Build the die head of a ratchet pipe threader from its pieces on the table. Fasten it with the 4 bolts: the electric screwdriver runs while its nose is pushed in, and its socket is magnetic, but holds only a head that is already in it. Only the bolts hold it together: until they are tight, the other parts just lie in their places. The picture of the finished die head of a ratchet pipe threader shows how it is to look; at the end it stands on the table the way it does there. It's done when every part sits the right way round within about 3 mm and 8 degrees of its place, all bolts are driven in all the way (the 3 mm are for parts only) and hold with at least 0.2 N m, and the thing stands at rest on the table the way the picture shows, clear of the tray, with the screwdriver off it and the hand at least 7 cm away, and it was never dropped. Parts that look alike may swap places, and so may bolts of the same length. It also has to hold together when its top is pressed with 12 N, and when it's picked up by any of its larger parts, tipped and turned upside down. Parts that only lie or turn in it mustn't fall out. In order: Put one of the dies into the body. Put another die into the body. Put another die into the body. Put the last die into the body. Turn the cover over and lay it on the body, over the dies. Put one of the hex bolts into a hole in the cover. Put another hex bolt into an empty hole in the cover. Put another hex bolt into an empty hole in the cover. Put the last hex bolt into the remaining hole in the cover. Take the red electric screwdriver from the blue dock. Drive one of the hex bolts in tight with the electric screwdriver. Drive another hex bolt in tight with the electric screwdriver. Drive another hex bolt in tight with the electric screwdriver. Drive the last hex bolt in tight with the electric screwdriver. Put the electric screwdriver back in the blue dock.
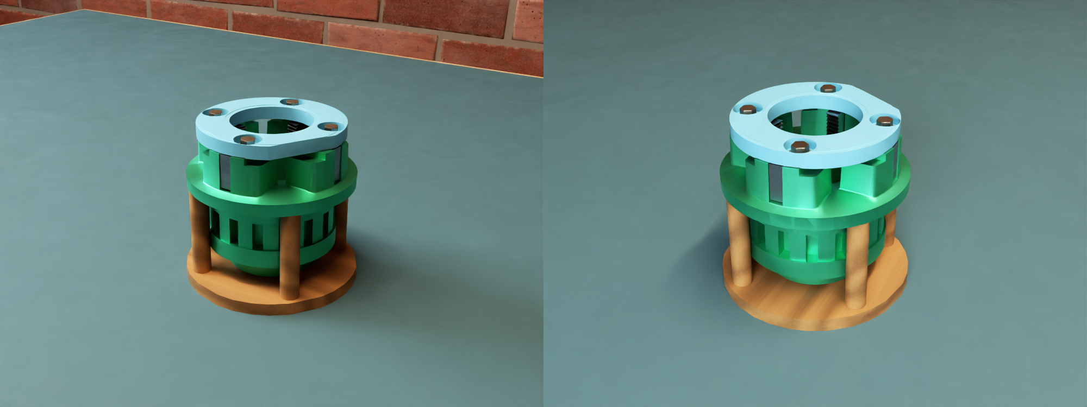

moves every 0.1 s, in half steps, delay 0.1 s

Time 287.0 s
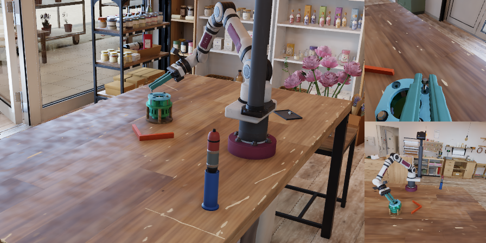C519 R471630733420548464461502592011

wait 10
R498504500
R498508502500500502500
R498510502
R500512500500502502500
R500512498
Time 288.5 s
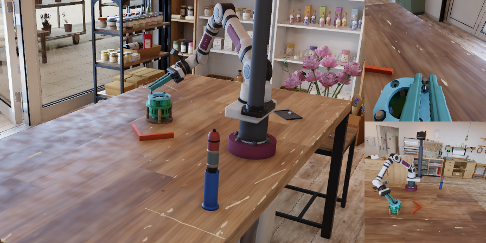C519 R471632733419547464461502592011

R500510500
hold
R498504500
hold
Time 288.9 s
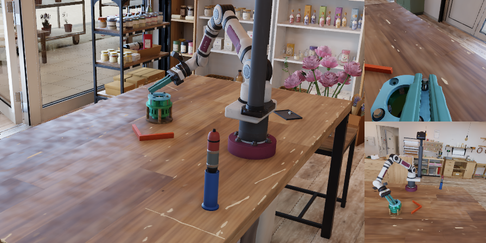C519 R471634733419547465461502592011

hold
R498500498
R498500500500500502500
R498502500497500505500
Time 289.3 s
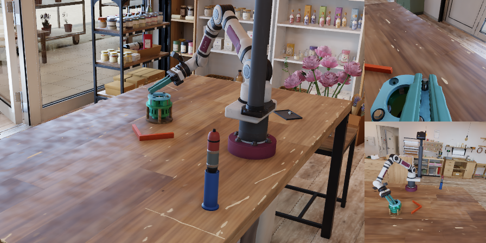C519 R471634733419547465461502592011

R498502500496500509500
R498500500495500513500
R500500500492500519500
R502502500491500521500
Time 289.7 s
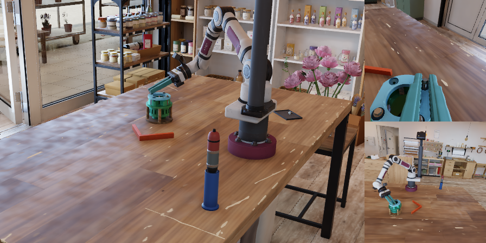C519 R471634733416541464461502592011

R502502500491500521500
R502500500492500517500
R502502500493500513500
R502504500496500509500
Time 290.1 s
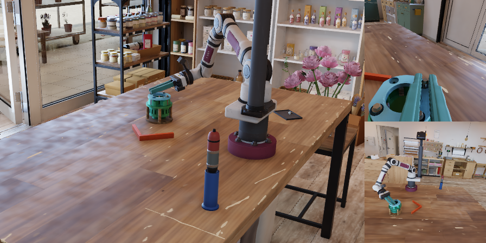C519 R472634733412527462461502592011

hold
hold
hold
hold
hold
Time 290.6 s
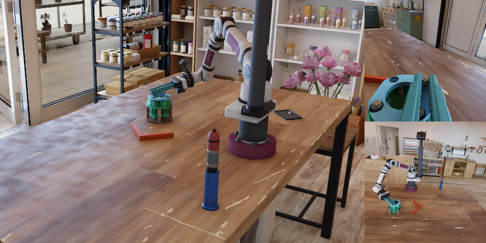C519 R472635733411522461461502592011

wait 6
R500500500500500500515
R500500500500500500508
hold
hold
hold
hold
